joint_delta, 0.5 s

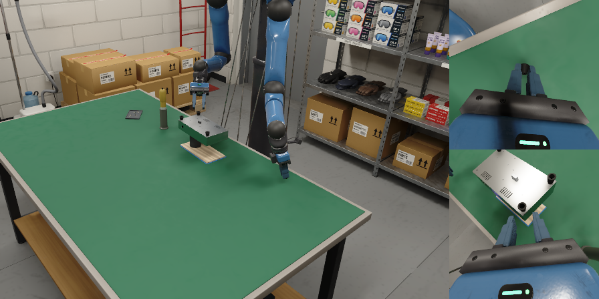R joints -28 -24 125 18 -57 155, 373 3 169, 50 56 -67, 75 -66 0, 36. L joints 45 15 73 -15 -92 -77, 345 559 35, -23 13 -96, 52 85 0, 16. Torso joints 734. Base. Camera 1559 1483 965, -60 -64 -48, -75 67 3

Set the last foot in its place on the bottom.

R500499501500501500500 L396584272289501647497 B500500500
